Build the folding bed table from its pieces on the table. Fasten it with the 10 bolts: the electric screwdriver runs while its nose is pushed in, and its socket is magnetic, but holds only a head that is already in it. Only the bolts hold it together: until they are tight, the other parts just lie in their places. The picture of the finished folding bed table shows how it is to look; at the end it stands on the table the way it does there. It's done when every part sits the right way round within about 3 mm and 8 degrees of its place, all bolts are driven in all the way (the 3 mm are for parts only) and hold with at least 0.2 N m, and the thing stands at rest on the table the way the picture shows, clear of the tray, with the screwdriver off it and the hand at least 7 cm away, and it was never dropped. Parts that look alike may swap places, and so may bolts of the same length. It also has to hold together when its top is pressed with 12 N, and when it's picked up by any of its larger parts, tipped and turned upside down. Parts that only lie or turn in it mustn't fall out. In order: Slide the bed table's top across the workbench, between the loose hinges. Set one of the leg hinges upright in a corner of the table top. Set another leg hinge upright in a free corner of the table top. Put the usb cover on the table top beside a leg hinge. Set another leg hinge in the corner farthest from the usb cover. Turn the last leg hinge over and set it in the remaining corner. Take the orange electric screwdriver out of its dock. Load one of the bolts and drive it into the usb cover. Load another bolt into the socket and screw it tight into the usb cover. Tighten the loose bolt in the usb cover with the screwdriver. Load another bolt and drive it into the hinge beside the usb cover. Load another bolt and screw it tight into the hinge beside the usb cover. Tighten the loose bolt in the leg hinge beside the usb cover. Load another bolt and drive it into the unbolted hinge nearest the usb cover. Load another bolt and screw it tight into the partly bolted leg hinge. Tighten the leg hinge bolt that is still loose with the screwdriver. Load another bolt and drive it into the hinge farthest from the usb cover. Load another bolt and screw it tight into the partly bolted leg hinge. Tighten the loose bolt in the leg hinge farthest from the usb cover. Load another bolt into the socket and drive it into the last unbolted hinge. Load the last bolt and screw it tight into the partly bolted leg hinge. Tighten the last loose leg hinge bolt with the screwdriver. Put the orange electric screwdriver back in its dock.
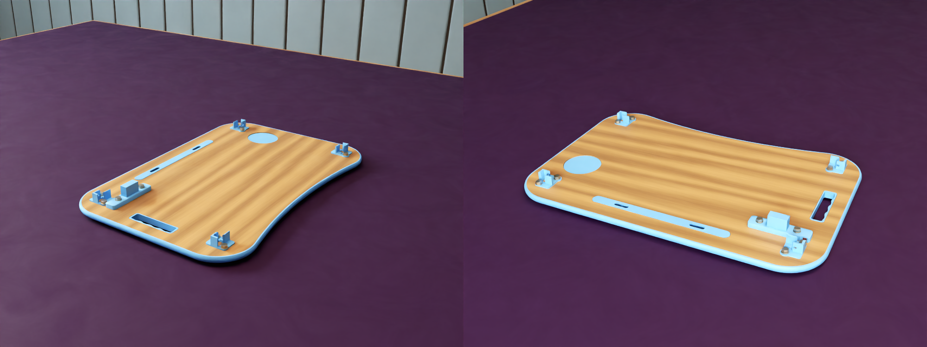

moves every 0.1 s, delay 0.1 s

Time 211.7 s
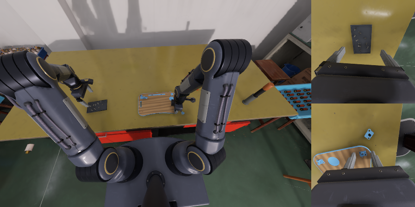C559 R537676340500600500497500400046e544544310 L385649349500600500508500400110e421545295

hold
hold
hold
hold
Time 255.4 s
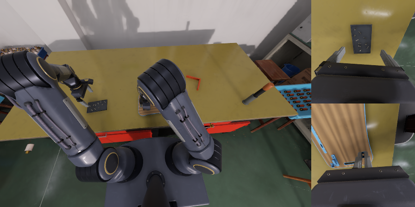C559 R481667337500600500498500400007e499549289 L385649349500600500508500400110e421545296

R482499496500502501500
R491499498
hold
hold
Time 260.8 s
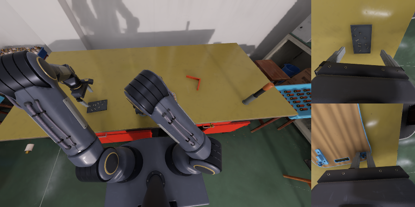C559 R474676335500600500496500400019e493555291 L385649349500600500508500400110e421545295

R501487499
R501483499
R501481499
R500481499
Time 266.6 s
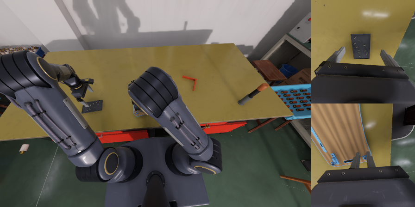C559 R474664335500600500496500400019e497549286 L386649349500600500508500400110e421545295

B500478500
hold
hold
hold
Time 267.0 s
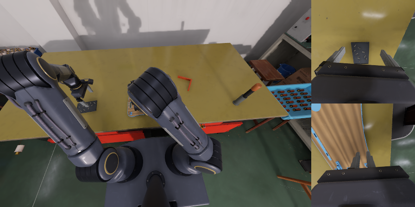C559 R474664335500600500496500400019e498549286 L385650349500600500508500400110e421545296

hold
hold
hold
hold
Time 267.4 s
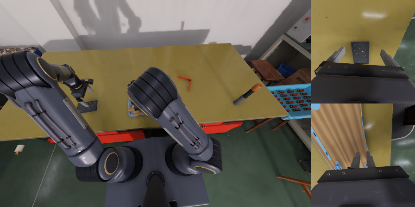C559 R474664335500600500496500400019e497549286 L385649349500600500508500400110e421545296

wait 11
R503499499500500500506 L499499499
R508498500500498500500 L495499499
R517495501501496500509 L488499498
R527492502501493500500 L480499496
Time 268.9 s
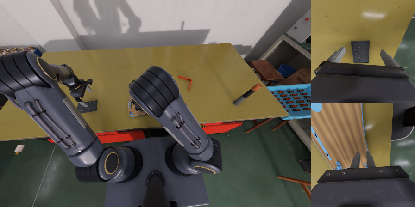C559 R478663335500600500499500400023e500547286 L382650348500600500508500400110e420546296

R537490503500490500508 L474499495
R546488504500488500500 L471499495
R552487505500487500504 L472499496
R553486505500486500500 L479498497
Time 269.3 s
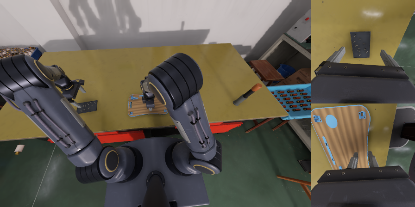C559 R497658337500600501516501401035e514540289 L370650347500600500508500400110e414549297

R551486506500486500503 L488498498
R553486506500486500500 L494498498
R554486505500486500503 L499499499
R552486504500487499500
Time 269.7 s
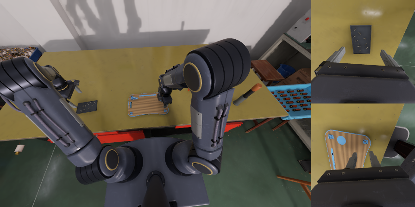C559 R519652340499600501537501407041e532534290 L366649347500600500508500400110e413550297

R552487504500487499503
R554487505500486499500
R555487506500486500503
R554487505500486500500
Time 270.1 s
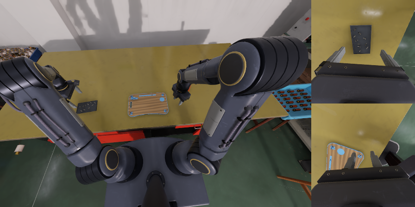C559 R542647342499600501556501417047e549532287 L366649347500600500508500400110e413550297

R553487505500486499504
R552486505500487499500 L500499499
R553486506500487500503
R552487506500486500500
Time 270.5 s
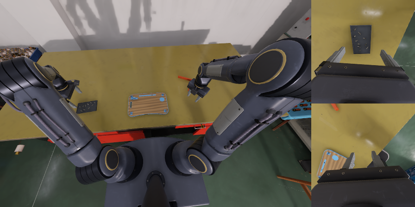C559 R565641345499600501571501430054e561532284 L366649347500600500508500400110e412550297

R552487506500486499503
R553487505500486499500
R555486504500486500503
R555486505500486500500
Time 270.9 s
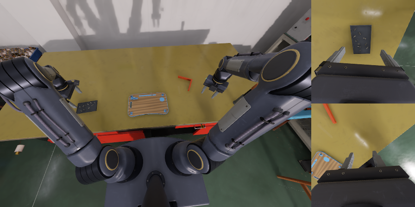C559 R589635348499600501585501447060e568534285 L366649347500600500508500400110e412550297

R553486505500486499503
R554486504500486499500
R552486503500487500503
R552486504500486500500
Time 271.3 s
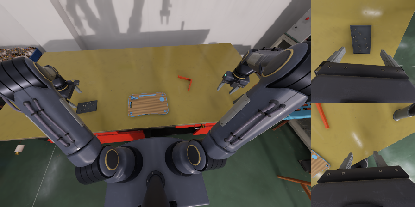C559 R612629350499600500594501466066e573537290 L366649347500600500508500400110e412550297

R550487505500486499504
R550489505500486499500
R552489505501486500500
R554488504501486500500
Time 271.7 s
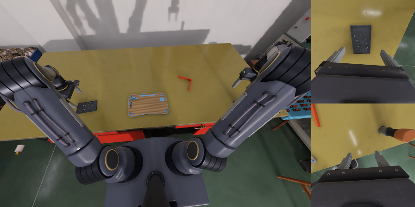C559 R635624352499600500599501487070e582545298 L366649347500600500508500400110e412550297

R550487504500487499500
R545487505500488499500
R536490504500491500500
R526493502501493500500
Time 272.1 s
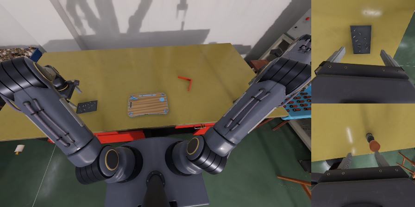C559 R654619354499600500600501504070e594559305 L366649347500600500508500400110e412550297

R515495501501496499500
hold
hold
R499499499500500500500
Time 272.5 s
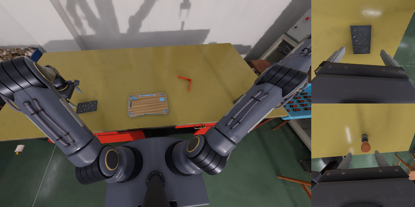C559 R658618355500600500600500508070e597562306 L366649346500600500508500400110e412550297

R500499499
hold
hold
hold
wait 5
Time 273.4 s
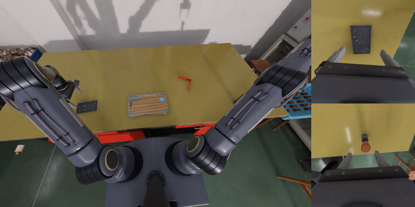C559 R658617355499600500600501508070e597563306 L366649347500600500508500400110e412550297

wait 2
R500501499500500500486
R503507501
R506516503
R506530504
R505543504
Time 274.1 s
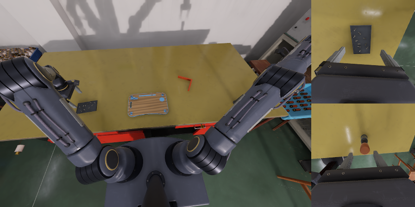C559 R660623356499600500600501508056e599567308 L366649347500600500508500400110e412550297

R502544502
R500540499e498507507
R499529498
R499519499
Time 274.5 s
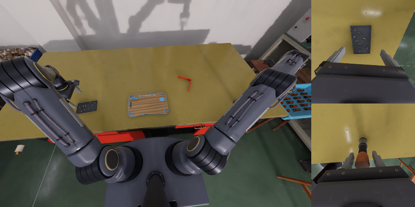C559 R661642356499600500600501508056e599570311 L366649347500600500508500400110e412550297

R499509499
R499505499
hold
hold
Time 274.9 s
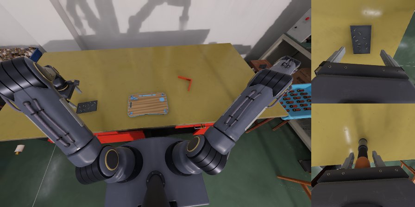C559 R661645357500600500600500508056e599571311 L366649347500600500508500400110e412550297

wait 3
R499502499500500500460
R499502499500500500460
R499502499500500500460
hold
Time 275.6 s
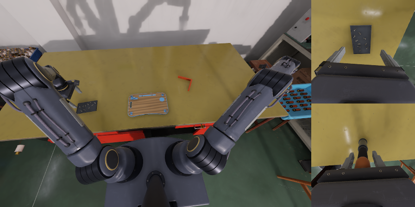C559 R661645357500600500600500508056e599570311 L366649347500600500508500400110e412550297

hold
R500502499500500501460
R500502499500500500490
R500502499500500500490
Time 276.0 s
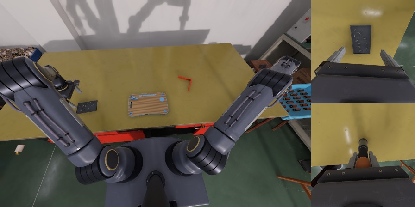C559 R661645357500600500600500508034e599571311 L366649347500600500508500400110e412550297

R500502499500500500490
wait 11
R500499499
R501494498
R501486498
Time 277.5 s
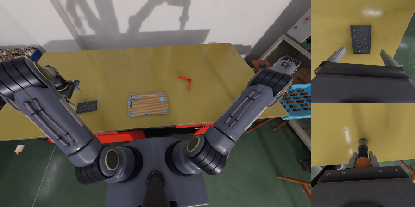C559 R661645356499600500600501508034e599570311 L366649346500600500508500400110e412550297

R500476498
R499469499
R499467499
R500466499
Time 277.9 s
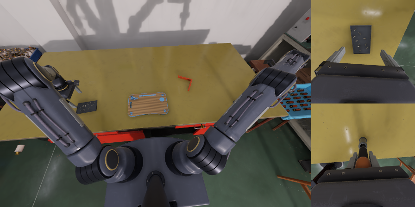C559 R661633356500600500600500508034e598568309 L366649346500600500508500400110e412550297

R500467499
R499467499
R498468499
R499473499
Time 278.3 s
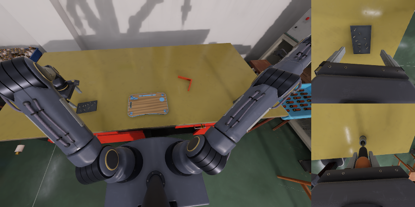C559 R661619356500600500600500508034e599568308 L366649346500600500508500400110e412550297

R500478498
R500484498
R499489498
hold
